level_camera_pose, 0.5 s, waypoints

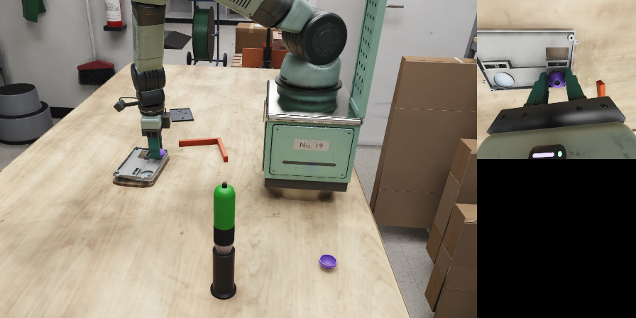R -220 523 1013, 0 99 10, -5 -10 99, 34. Camera 563, 1 47 88, 100 -3 0
R445631503500599510495490599034

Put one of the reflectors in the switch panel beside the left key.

R445632503500599510495490599028
